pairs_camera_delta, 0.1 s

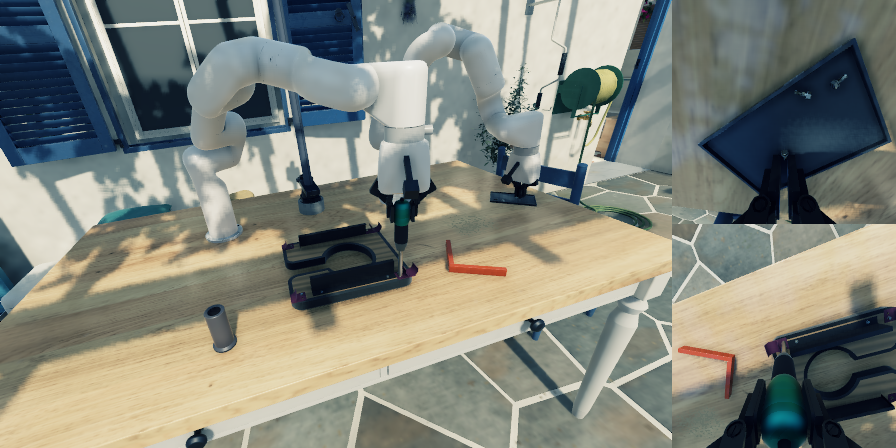R 142 -31 647, 8 88 46, -100 5 7, 36. L 683 -123 1114, 20 83 51, -51 -36 78, 7. Camera 487, -8 -89 -46

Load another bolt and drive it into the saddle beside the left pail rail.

R: position x=+0 y=+0 z=+0 grip=-36 | L: grip=+2
